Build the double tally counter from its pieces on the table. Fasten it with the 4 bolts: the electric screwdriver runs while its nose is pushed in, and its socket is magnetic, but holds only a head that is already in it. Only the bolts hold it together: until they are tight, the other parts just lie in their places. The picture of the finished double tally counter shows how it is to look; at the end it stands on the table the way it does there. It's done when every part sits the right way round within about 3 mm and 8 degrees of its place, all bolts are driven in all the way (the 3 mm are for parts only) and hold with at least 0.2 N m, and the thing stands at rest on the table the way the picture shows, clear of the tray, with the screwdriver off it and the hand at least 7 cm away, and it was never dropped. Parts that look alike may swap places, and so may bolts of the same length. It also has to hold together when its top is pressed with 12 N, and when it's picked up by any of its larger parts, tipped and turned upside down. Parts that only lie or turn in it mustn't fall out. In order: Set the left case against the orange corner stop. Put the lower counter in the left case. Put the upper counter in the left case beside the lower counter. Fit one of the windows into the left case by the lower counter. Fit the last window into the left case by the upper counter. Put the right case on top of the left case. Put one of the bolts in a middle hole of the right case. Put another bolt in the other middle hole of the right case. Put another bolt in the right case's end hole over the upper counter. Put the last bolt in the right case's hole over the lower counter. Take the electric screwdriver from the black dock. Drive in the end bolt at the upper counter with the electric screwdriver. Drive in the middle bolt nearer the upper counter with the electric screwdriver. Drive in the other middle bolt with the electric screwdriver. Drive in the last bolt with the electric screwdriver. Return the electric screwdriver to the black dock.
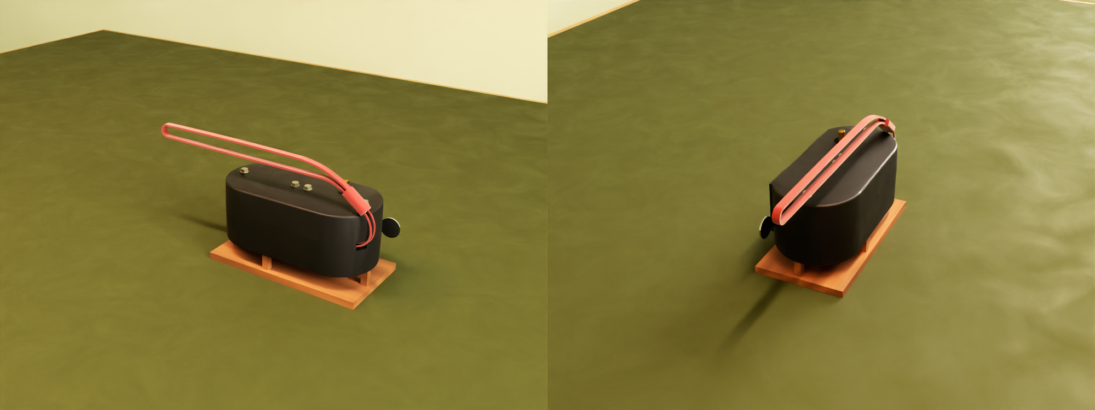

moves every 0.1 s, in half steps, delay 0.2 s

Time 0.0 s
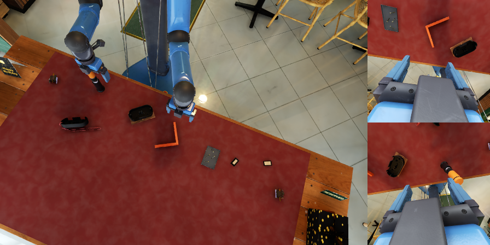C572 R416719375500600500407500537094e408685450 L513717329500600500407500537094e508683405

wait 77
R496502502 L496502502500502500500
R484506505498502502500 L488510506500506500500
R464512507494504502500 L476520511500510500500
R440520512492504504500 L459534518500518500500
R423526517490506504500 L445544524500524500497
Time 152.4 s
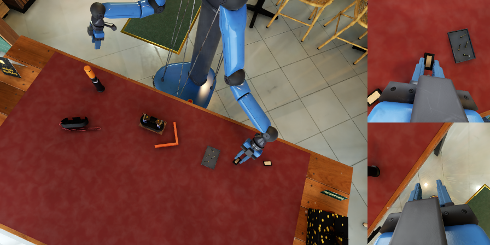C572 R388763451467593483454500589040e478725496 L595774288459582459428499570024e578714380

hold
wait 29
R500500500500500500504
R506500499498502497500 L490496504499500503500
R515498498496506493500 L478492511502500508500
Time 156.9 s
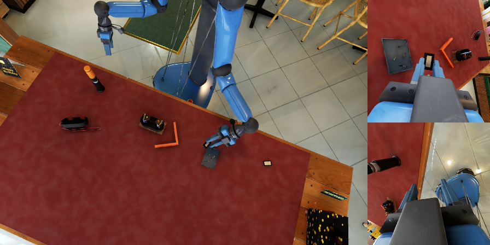C572 R412759438496594466500534594065e481725497 L551760308426564478439451562024e565722395

R526490463485520476500 L416474539522506521500
R526490463485522476504 L417474541526506519500
R526490463485522479500 L419472540527506517500
R525490461485522479504 L418472543527508517500
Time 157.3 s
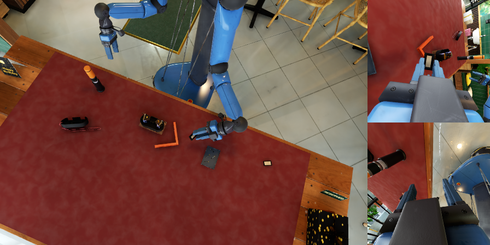C572 R419757430506590456522542588073e480725497 L532755317417555491450432553024e561723399

R523490458485522476500 L417472544527508517500
R520490455485522476504 L417474541528508516500
R517490455486520478500 L418474538529508513500
R515490456486520478504 L418472538531510512500
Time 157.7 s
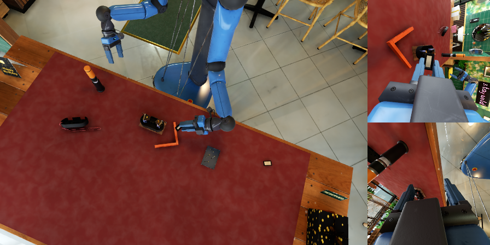C572 R424755421513583445544545578081e481725497 L513749327411545507461417540024e557724402

R514490454484522477500 L419472540531510512500
R512488451484522477504 L418472543531512509500
R510486452486522478500 L421474544532512506500
R507486451486522478503 L423474542532512506500
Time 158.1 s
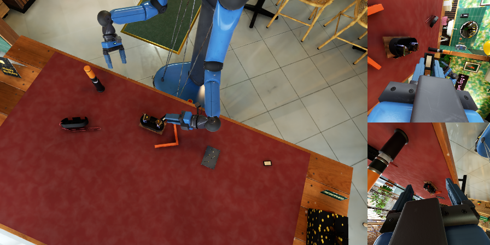C572 R427753410516573434564543564089e481725496 L495743336409534523470407521024e555724402

R508488448484522477500 L422472541532514506500
R507488446484522477500 L421472539531514505500
R504488446486522478500 L421474539532514502500
R500488446486522478500 L421474539531516500500
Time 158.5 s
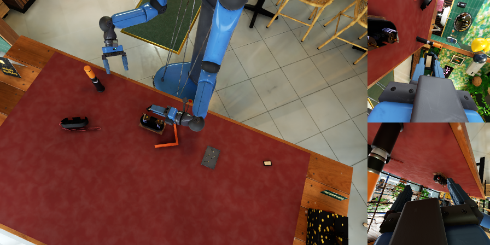C572 R429750399516563424580537547092e480725495 L478737345411523540475403501024e551724400

R496490444485522479500 L421474536531516500500
R494490440485522479500 L423474535532516499500
R494488440486522478500 L426476536531518497500
R493488439486522478500 L427476538528518497500
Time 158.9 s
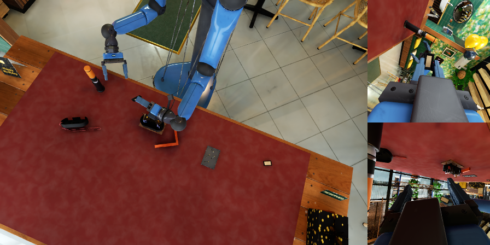C572 R429748386512552415592526529092e478725493 L460731354417512555474405481024e545722395

R489488436485520479500 L427474538527518495500
R485490437486520481500 L429474537528518492500
R483494442490516483500 L432476535528518492500
R491502451494510490500 L435478532525518492500
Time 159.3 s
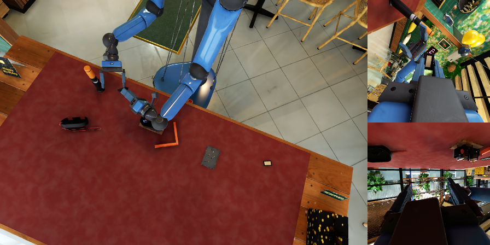C572 R427746372506541409599512511092e475724488 L444726363426500568467413464024e535718388

R498510462497506495500 L451482523519516493500
R504512467 L469486514511510495500
R504512472 L485492507506504499500
R505514474
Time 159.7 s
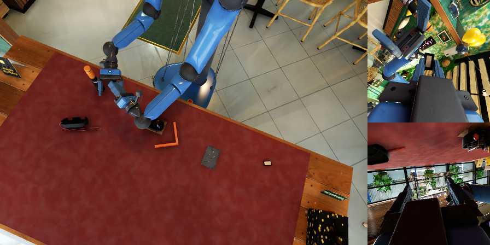C572 R425747362502536407600504504092e472722481 L431722369436492576456422455024e523712382

R504510479 L500500500
R502506487
R501504495
hold
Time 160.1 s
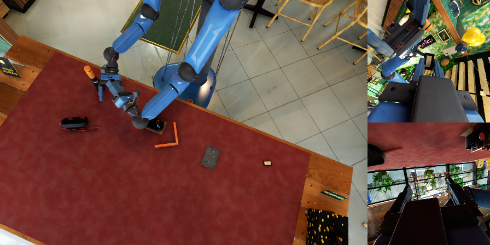C572 R426749356502536407600505504092e470720477 L430721369436491576456423454024e521711381

hold
hold
hold
hold
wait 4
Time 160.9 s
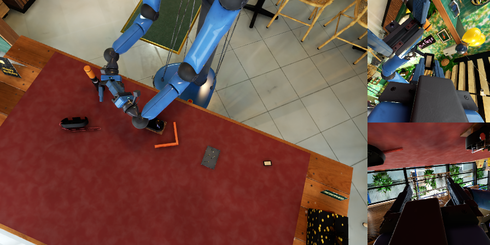C572 R426750356502536407600505504092e470720476 L430721369436491576456423454024e521711381

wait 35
R500496504 L503500501497500499500
R497492511 L504504500493500500500
R496486524 L506510499485500502500
R495480538 L511514498474498504500
R498480550500498504500 L513514499470498504500
R503482559504492510500 L513514499467500504500
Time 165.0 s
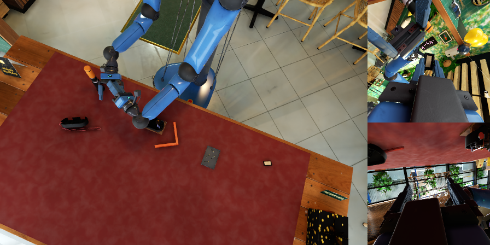C572 R425748358502536407600505504092e471721478 L431722369436495577456420459024e522711382

R510490566508486514500 L515516498465502505500
R517498569511480519500 L514518496465502505500
R517502567514478522500 L514518496465502505500
R514502564515478524500 L515518498464504506500
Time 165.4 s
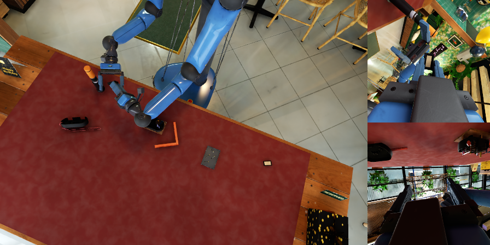C572 R426745371505540408599511510092e475723486 L434726369436512576459411480024e525713384

R510504562516476526500 L515516498464506506500
R506504560516476523500 L515514498465506505500
R502502560516476523500 L514516496465506505500
R499502559515476524500 L512516497465508505500
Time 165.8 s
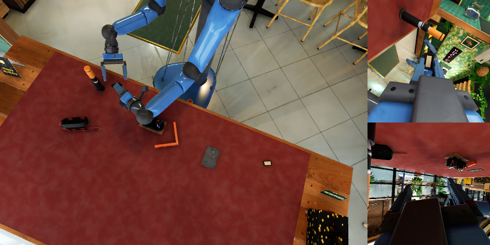C572 R429745386511551415592526528092e478725492 L437730368437530572463407506024e527715386

R498502558515476524500 L512514497468510505500
R497502556515476524500 L514514496468510505500
R494502555516476523500 L516514495467510504500
R493502554516476523500 L516516495467510504500
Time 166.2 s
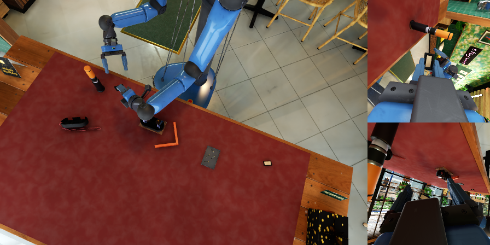C572 R429745399516562423580537547092e480725495 L440734367439545565468411532024e529716388

R487500552516476526500 L513516494465512505500
R486500551516476526500 L514514496467514504500
R484502550515476524500 L514512496467514504500
R483502548516476523500 L516514495467514504500
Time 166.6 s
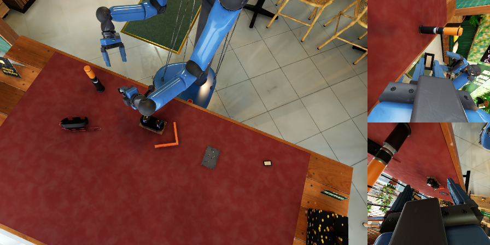C572 R427746411516574434562544564092e480725495 L443737366442559557475421556024e530717390

R480502547516478523500 L515514493469514503500
R479502546515478524500 L513514494469516503500
R478502544515478524500 L513514494469516503500
R476500541515478524500 L515512493469516503500
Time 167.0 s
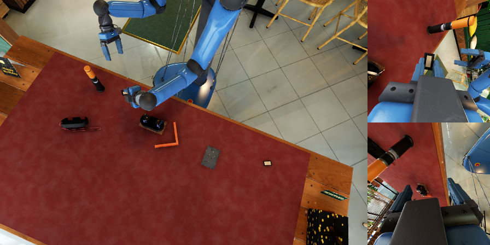C572 R423746422512583446541545579092e479725495 L446740364446570547484437576024e532719393

R474500542515476524500 L516512495469516503500
R473502540516476523500 L514512496469518500500
R471502537515478524500 L513510494469518500500
R468500536515478524500 L513510494469518500500
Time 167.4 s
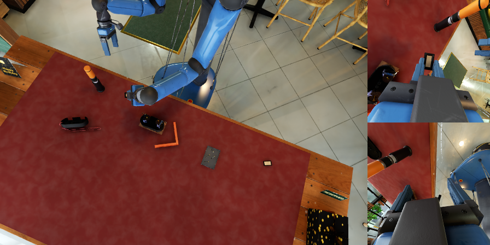C572 R418746432505590457518542589092e478725495 L450743363450579535496457590024e534720396

R465500535515478524500 L513510494469518500500
R463498535516478526500 L515510493471518499500
R460498531516478526500 L515510493471520499500
R459496529515478524500 L513510494471520499500
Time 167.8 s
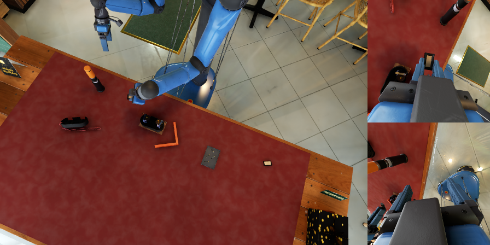C572 R411747440495594467495533594092e477725495 L452746362454586522510480597024e536721400

R458496528516478523500 L512510493471520499500
R456496527516478523500 L513512494471520499500
R452496522515478524500 L513510494472520496500
R448496515514478522500 L513510494472520496500
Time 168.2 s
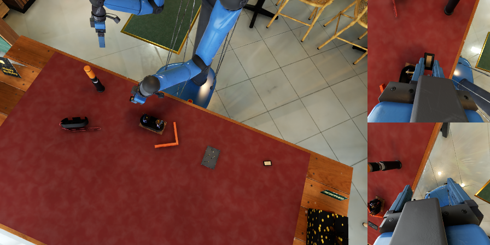C572 R402746447482596476473519595092e476724495 L456748360457590510525501597024e538723403

R453496512511482519500 L513510494472520496500
R467498508508488514500 L513510494472520496500
R482498504504494510500 L513510494472522496500
L513508494473522493500
